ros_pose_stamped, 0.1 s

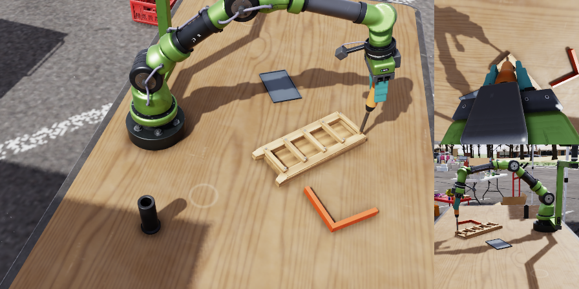R 583 111 185, 25 5 -97, 24 -97 1, 39. Camera 374 -795 888, -16 65 -74, 97 24 1
pose: {position: {x: 0.5832, y: 0.1107, z: 0.1848}, orientation: {x: -0.985, y: -0.118, z: -0.126, w: 0.012}}
gripper: {position: 0.0388}

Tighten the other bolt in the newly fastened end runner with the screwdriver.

pose: {position: {x: 0.5832, y: 0.1107, z: 0.1769}, orientation: {x: -0.985, y: -0.118, z: -0.126, w: 0.012}}
gripper: {position: 0.0291}
